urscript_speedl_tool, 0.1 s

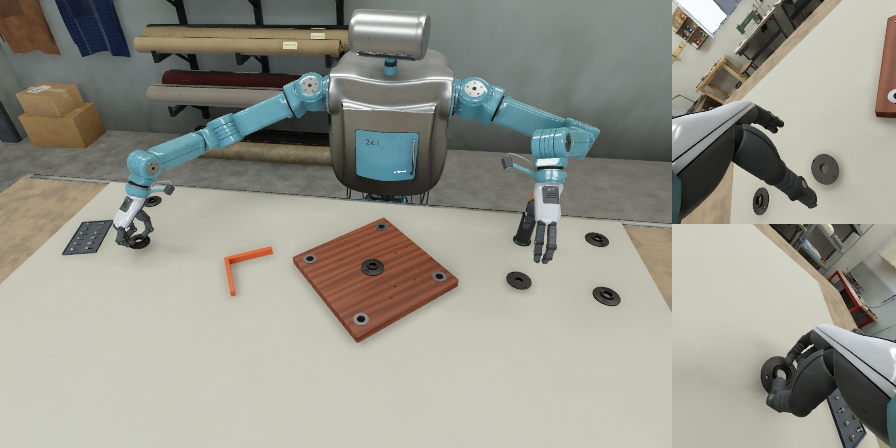R -586 761 883, 2 100 1, -60 2 -80, 12, tips 17 28 107, 18 65 107, 6 45 63. L 437 647 719, 0 100 0, 9 0 100, 96, tips 15 12 123, 21 -106 124, 4 -106 125. Base. Camera 1550, -2 63 78, 100 3 0

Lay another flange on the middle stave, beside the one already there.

speedl(in_tool([0.105, -0.061, -0.097, -0.03, 0.00, -0.58]), a=5) # right
rq_move(255) # right
set_thumb([0.000, 0.000, 0.000]) # right
set_index([0.000, 0.000, 0.000]) # right
set_middle([0.000, 0.000, 0.000]) # right
speedl(in_tool([0.000, 0.000, 0.000, 0.00, 0.00, 0.00]), a=5) # left
rq_move(0) # left
set_thumb([0.000, 0.000, 0.000]) # left
set_index([0.000, 0.000, 0.000]) # left
set_middle([0.000, 0.000, 0.000]) # left
set_base([0.000, 0.000, 0.00])
